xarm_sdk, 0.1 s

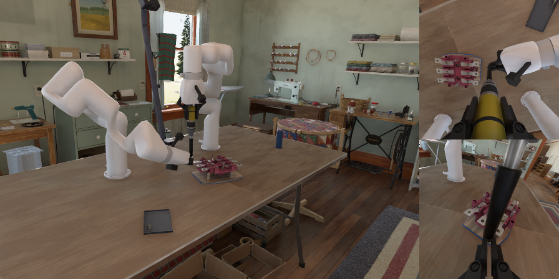R 384 -165 880, -7 90 -42, 97 16 18, 5. L 375 -142 1089, -2 2 -100, -30 -95 -1, 36. Camera 1310 -1024 1345, -66 70 -28, 72 69 3
right.set_servo_cartesian([383.8, -165.1, 880.1, 156.6, -62.7, 120.6])
right.set_gripper_position(48)
left.set_servo_cartesian([374.6, -142.2, 1088.9, -179.5, 1.6, -17.6])
left.set_gripper_position(341)

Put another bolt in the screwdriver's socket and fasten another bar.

right.set_servo_cartesian([383.2, -165.2, 881.2, 168.4, -64.3, 110.0])
right.set_gripper_position(0)
left.set_servo_cartesian([375.7, -142.3, 1088.9, -179.9, 2.5, -23.6])
left.set_gripper_position(192)
